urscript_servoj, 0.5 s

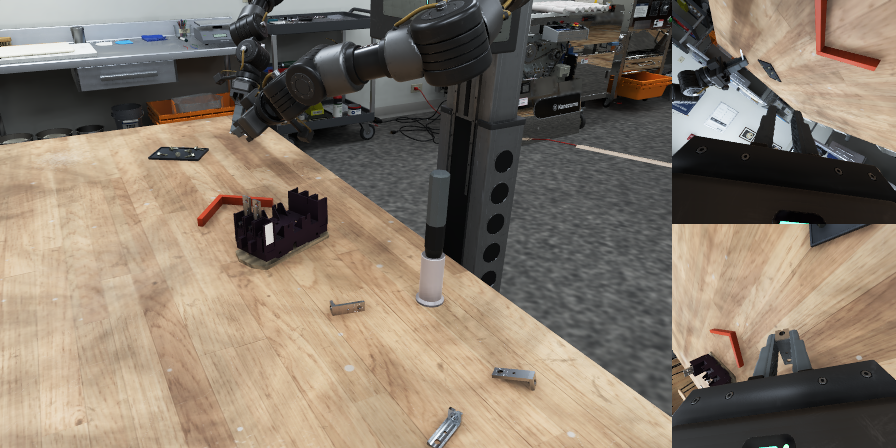R joints 69 63 -103 118 -30 -25 -22, 474 -296 99, 41 33 -85, -41 -76 -50, 17. L joints 73 39 -96 99 -19 9 93, 555 48 208, 16 -86 -49, 83 38 -40, 22. Torso joints 787. Base. Camera 889 1140 540, -40 -80 -44, -89 45 -1
servoj([1.2129, 1.1021, -1.8056, 2.0603, -0.5252, -0.4436, -0.3903]) # right
rq_move(215) # right
servoj([1.2753, 0.6771, -1.6789, 1.7277, -0.3309, 0.1610, 1.6290]) # left
rq_move(204) # left
set_torso([0.787])
set_base([0.000, 0.000, 0.0000])

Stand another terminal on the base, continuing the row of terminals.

servoj([1.0690, 0.9521, -1.7174, 2.0921, -0.1896, -0.6119, -0.1747]) # right
rq_move(255) # right
servoj([1.2592, 0.6591, -1.6703, 1.7188, -0.3138, 0.1541, 1.6221]) # left
rq_move(195) # left
set_torso([0.784])
